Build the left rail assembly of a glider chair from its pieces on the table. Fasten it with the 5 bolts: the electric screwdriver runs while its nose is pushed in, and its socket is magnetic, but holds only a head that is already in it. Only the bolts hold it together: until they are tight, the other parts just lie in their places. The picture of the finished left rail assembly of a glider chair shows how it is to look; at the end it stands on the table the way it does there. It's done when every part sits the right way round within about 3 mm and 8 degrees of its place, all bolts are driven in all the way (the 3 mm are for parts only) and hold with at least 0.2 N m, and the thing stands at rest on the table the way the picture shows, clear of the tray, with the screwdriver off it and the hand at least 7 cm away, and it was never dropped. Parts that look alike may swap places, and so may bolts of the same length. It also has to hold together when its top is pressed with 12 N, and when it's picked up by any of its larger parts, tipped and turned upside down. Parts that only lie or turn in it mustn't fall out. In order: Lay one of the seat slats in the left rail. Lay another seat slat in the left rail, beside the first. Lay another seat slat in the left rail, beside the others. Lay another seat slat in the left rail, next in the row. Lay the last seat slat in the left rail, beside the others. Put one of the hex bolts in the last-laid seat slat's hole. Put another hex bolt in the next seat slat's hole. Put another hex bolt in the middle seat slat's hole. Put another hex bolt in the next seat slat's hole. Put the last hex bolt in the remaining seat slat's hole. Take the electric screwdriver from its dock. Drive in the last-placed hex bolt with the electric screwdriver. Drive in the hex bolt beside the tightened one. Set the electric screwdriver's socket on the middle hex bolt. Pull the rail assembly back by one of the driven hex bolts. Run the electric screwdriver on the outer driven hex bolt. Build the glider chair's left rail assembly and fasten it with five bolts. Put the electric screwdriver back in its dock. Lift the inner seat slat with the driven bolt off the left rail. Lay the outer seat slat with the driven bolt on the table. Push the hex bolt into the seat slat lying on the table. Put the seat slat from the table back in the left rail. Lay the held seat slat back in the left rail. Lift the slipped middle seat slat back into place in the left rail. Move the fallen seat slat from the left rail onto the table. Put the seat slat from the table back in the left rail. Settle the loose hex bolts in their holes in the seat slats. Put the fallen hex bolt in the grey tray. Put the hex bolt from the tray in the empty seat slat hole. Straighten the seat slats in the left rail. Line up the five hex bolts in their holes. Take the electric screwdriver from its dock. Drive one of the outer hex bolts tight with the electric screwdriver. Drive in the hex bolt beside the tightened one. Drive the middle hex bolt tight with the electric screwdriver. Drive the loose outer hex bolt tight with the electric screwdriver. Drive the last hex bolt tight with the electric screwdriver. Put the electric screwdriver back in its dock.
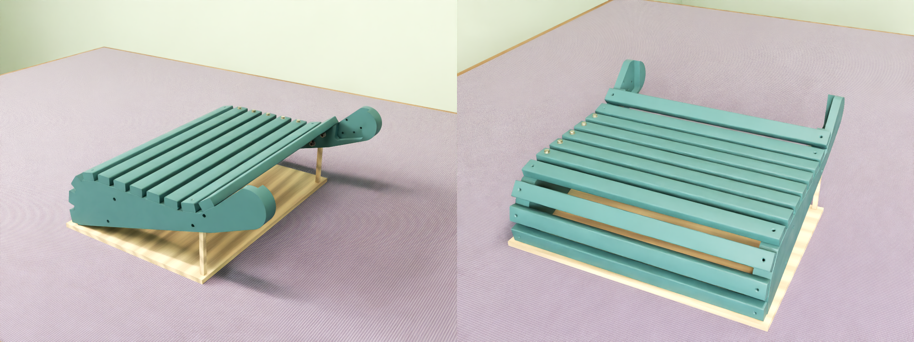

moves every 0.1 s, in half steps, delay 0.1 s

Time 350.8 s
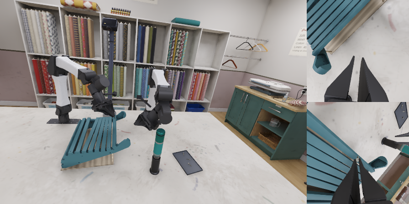C522 R448595429552581473581443484006 L483600416445583503562538569014

R375506584533466545500 L670574488473556457500
R372504587535466544500 L671574486475558459500
R378500587536468542500 L661570483476556462500
R394504577535472537500 L644562480479552465500
R412508564532478532500 L625554478482546470500
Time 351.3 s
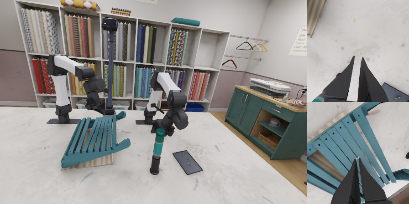C522 R430599440533594494594467491006 L507610415463593503582531548014

R428514552529482529500 L608546480483542472500
R442522541528486527500 L605542477485540473500
R455530533526488526500 L619546472484542470500
R465536525524492526500 L635550467482546468500
R474538517520494523500 L648554458482548463500
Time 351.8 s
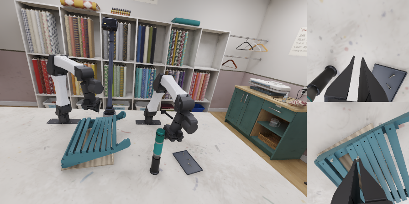C522 R419601448518598509598482496006 L524617413476597501594522527014

R481534513517496520500 L651554453480550461500
L649550446481550459500
L640544443483548459500
L618534445484542462500
L595526453488534469500
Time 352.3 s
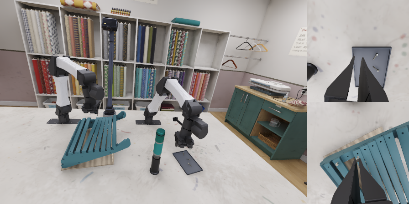C522 R417605449509598515600491498006 L544625408493600496600507505014

L568518466
hold
hold
hold
hold
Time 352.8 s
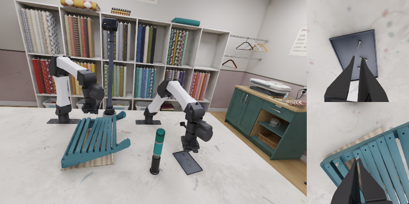C522 R417605449509598515600491498006 L554627403503600492600496491014

L517506492499502496500
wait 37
R496504505506500502500
R503496505504502499500
R505494504503504497500
hold
hold
hold
hold
hold
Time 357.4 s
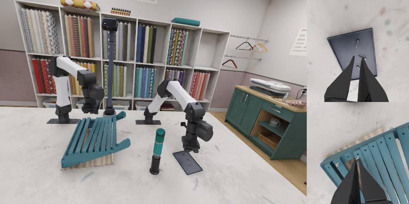C522 R418605449509598516600491497006 L555627403504600491599495490014

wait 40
R503494503
R503490505501504496500
R503484505502504494500
hold
hold
hold
hold
R501486502500502494500
L512508493
R501486502
hold
hold
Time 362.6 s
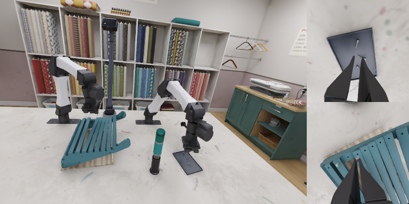C522 R418605449510598516599490497006 L555627403504600491599495490014

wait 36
R501494502501502498500
R501508498503502503500
R501520496504500507500
R501526496507500510500
R501532496509500513500
R501532496509500513500
R501528496507500510500
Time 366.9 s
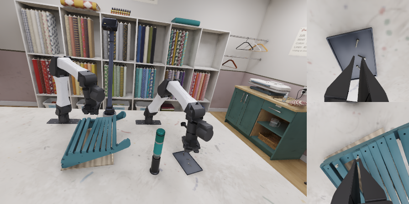C522 R418607449507598518600494497006 L555627403504600491599495490014

R503522497506500508500
R502518499
hold
R502512499503500505500
hold
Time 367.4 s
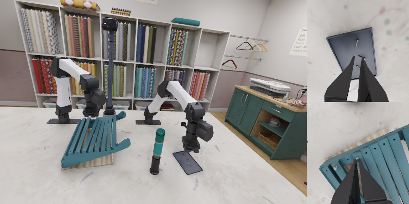C522 R418610449503598520600498496006 L555627402504600491599495490014

hold
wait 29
R491506495501494504500
R478508491502486507500
R467508490502478507500
R462508489504472507500
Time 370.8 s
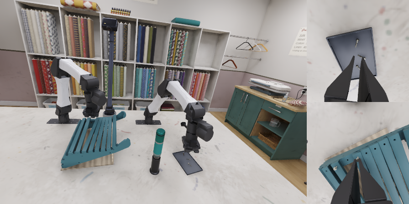C522 R418610449502598520600498497006 L555627402505600491599495490014

R455508489504468507500
R455508489504466507500
R461508491504470507500
R469508491
hold
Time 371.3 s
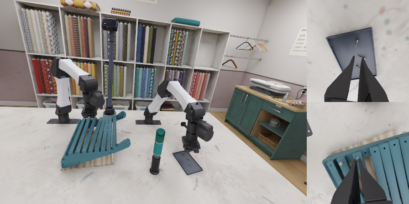C522 R413610448499598522599499510006 L555627402505600491599495490014

hold
R487506494500494506500
hold
hold
hold
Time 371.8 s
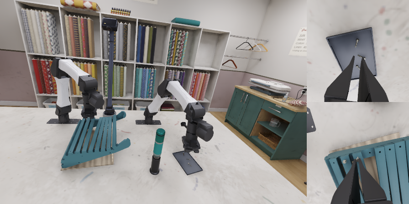C522 R411610448497597522599499516006 L555627402505600491599495490014

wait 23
R493504496
R500494500500502500500
R507486504502506494500
R508484507
R507484506500506492500
hold
R507484504
R505486504500504494500
R505488504
hold
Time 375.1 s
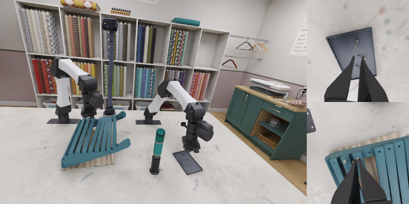C522 R412610448498598522599498515006 L555627402505599491599495490014

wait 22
R503498503502502499500
R500510500505500506500
R498518499506500508500
R498524499507500510500
R498526499
hold
hold
hold
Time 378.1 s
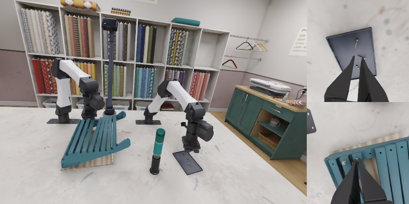C522 R412612448495597524599501515006 L555627402505599491599495490014

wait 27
R498510499503500505515
R500506500501500502506
R501500498500500500500
R501496498
hold
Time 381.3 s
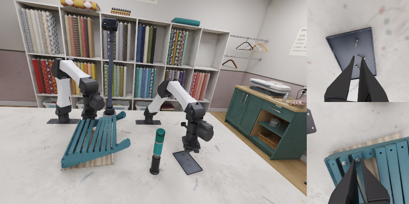C522 R412612448495597524599501515012 L555627402505599491599494490014

R501488498497500495500
R501476498493500490500
R498460499489500482500
R496440499483500474500
R496436501481500472500
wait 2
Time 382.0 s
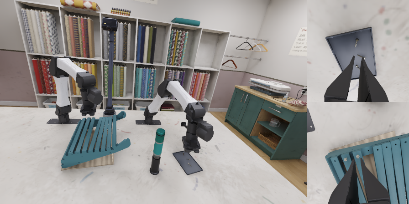C522 R411606448504598518599493515012 L555627402505599491599494490014

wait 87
L506514500502500499500
L504524507506500502500
L498534514510500503500
L495548517513500504500
L492558521517500507500
L489568522519500508500
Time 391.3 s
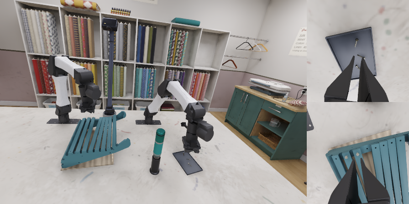C522 R411604448508598516598490515012 L555628402505600491599495490014

L489568522519500508500
L489562522517500507500
L492552519515500506500
L494544515
L497536512510500503500
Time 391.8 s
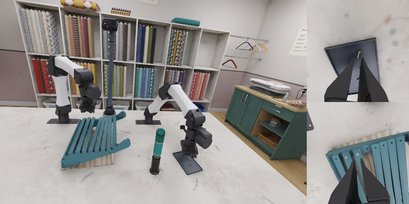C522 R411604448508598516598490515012 L553635405500600499599499490014

hold
L497528510
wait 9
L498524508
L498520506506500502486
L499518504
hold
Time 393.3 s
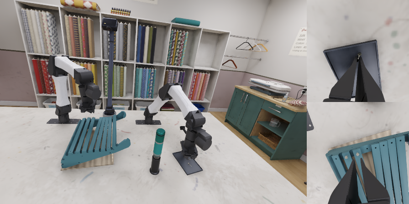C522 R411604448508598516598490515012 L553636405500600500600500490002

hold
hold
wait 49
R501496498499500498504 L499512502504500501500
R514494489492502493500 L501484498498500499500
R532492476483506487500 L500456492495498496500
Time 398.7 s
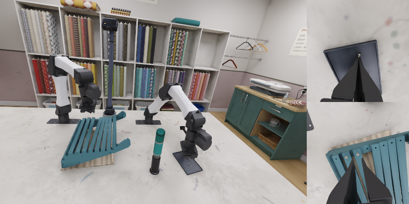C522 R411604448508598516598490515016 L553636406500600500599500490001

R558490459473512478500 L488432490492496498500
R585486439464520466500 L468412488491492502500
R607478425458524458500 L435404493491482508500
R622468417454530451500 L399402502493470517500
R630456411453532447500 L363404505495460526500
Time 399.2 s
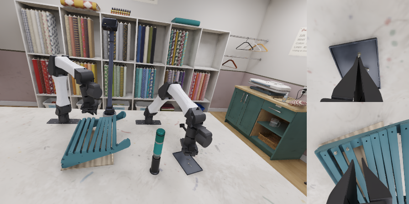C522 R418604443516599506598484511016 L551630405499600499600501492001

R633446410454534443500 L341408509497452532500
R632432412455536441500 L329416514501446538500
R632418414458536438500 L324422523505442541500
R631404418460536436500 L324426532510440543500
R627392423462536432500 L325428536514440544500
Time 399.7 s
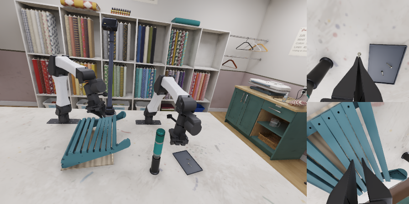C522 R435601432537592483593463501016 L529617405486599495598515512001

R620384427466534432500 L327426536518440545500
R608382432467532434500 L329424535520440545500
R590388441474528440500 L331422536524442545500
R572398453477524450500 L334422534526444545500
R552414465 L339426530526446545500
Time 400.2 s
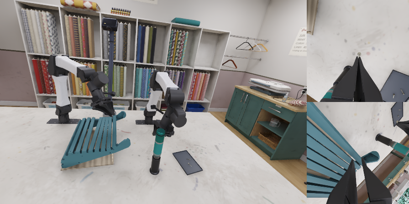C522 R450590423555575464579440495016 L503608409467594496586532539001

L342428526528448548500
R525442486490508478500 L342434526530450548500
L340438526533454549500
L338446525535458552500
L342452520533462549500
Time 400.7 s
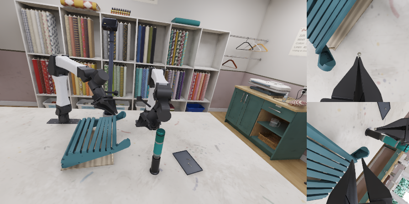C522 R454586420560569458573432493016 L479599414448585499567541562001

L363462514529468544500
L390468507522474538500
L425474499
hold
L474482495502490513500
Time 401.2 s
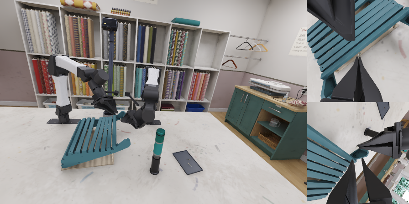C522 R455586419560568458573432493016 L460596417433574504550541576001

hold
hold
hold
hold
hold
hold
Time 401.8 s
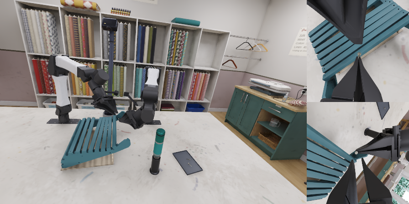C522 R455586419560568458573432493016 L458595416430572503546542578001

hold
hold
hold
hold
hold
hold
R509460498
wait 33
R509476497497502491500
R510508495503502497500
R513532491506500500500
R517546484
R523554480508500502500
R525560480
R520554481
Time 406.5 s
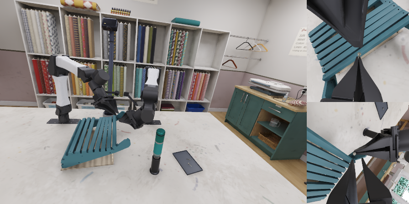C522 R456587418561568458572431493016 L458595416430572503546542578001

R517540484
hold
R511518491
hold
R506518493502500499484
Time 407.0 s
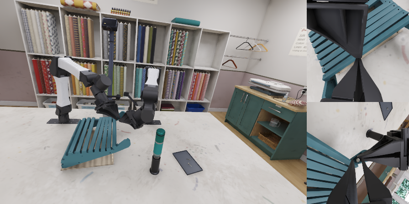C522 R458592417559570460573433492016 L458595416430572503546542578001

hold
hold
L494488507
hold
hold
hold
R506518495
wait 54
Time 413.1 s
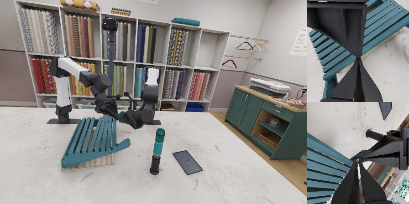C522 R458592416560569459573432492006 L458595416430572502546542578001

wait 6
L493488508499500504515
L494488507499500504513
R503520497504500501500 L495486503
L502480499497500503500
L514476494
L533474489499498498500
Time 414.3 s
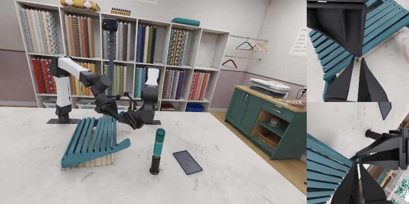C522 R458592416560569459573432492006 L459595416430572502546542578014

R500516500 L553476484500498494500
R495506509505496506500 L582482476500496487500
R484496525506492508500 L610502472502494480500
R471492548511486514500 L634530471503494470500
R452492571519478522500 L649550469501494463500
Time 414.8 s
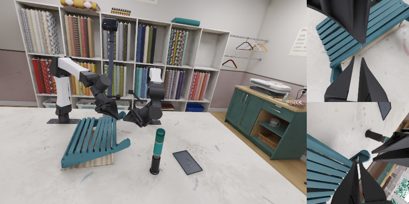C522 R458592417560569460573432492006 L468591412433574498544543579014

R433494587523474530500 L661564462496498457500
R418492601528470533500 L667572455490502455500
R406496608533470537500 L672576453487508452500
R394502611536470542500 L675578451485512452500
R388510611539472545500 L674580453484516449500
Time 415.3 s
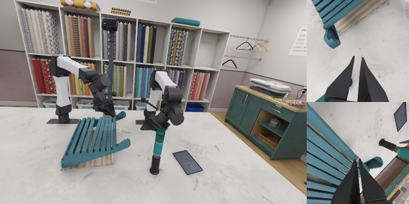C522 R449594427552582475583445493006 L493600404448585492548536580014

R387514608539472545500 L666576453484520449500
R393512600536476542500 L648570458484520454500
R403508590533478537500 L630562463487520459500
R414506581530480532500 L613554469490518464500
R420510574528482531500 L610552468489518466500
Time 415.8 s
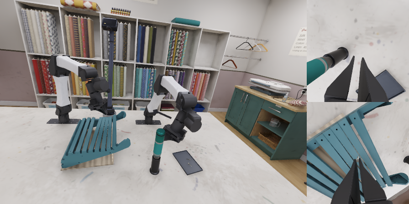C522 R434599440532595496594468494006 L516610398468594489560530574014

R425520572532482534500 L622554461489520461500
R430528569533484537500 L641562454488522455500
R441536560533486537500 L659570449488522449500
R452542549529490536500 L672574446489522445500
R466544536524492530500 L677574450492522443500
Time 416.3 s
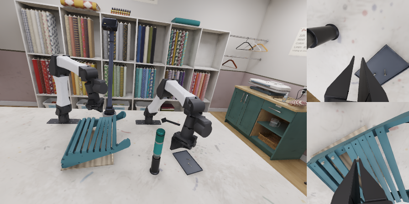C522 R425601449518598510598482498006 L533618392485598486571521567014

R478536527518494524500 L672568455493520446500
R484524520 L651556461496516451500
L621544471497514460500
hold
L554518487
